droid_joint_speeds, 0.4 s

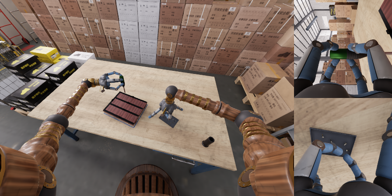R joints 50 61 -101 109 59 -90 47, 591 -161 43, 0 0 -100, 97 25 0, 9, tips 0 -15 163, 145 0 159, 0 14 163, -145 0 158. L joints 47 53 -68 53 140 -79 -53, 816 221 230, 16 -99 -1, -69 -10 -71, 44, tips 0 33 177, 32 1 177, -2 -30 177, -31 -1 177. Torso joints 355. Base. Head 0 50. Camera 115 1 835, 64 0 -77, 0 -100 0

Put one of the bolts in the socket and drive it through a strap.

[0.00, 0.00, 0.00, 0.00, 0.00, 0.00, 0.00, 0.95, 0.000, 0.000, 0.000, 0.000, 0.000, 0.000, 0.000, 0.000, 0.000, 0.000, 0.000, 0.000, 0.00, -0.04, 0.01, -0.02, -0.01, 0.01, -0.03, 0.85, 0.000, 0.000, -0.002, 0.000, 0.000, 0.000, 0.000, 0.000, 0.000, 0.000, 0.000, 0.000, 0.000, 0.000, 0.000, 0.000, 0.00, 0.00]
